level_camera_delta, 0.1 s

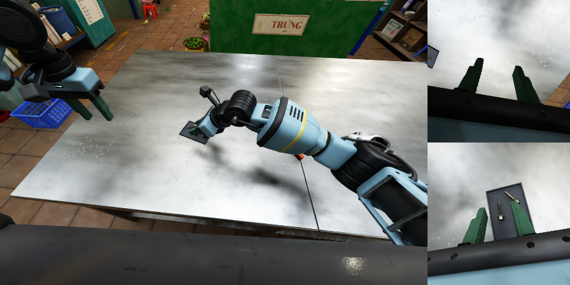R -65 407 354, -63 71 31, 44 0 90, 40. L -316 288 293, 0 100 1, -100 0 4, 49. Base. Camera 459, 0 82 58, 100 0 0

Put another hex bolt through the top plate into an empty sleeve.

R500503500500500500486 L500500500500500500500 B500500500
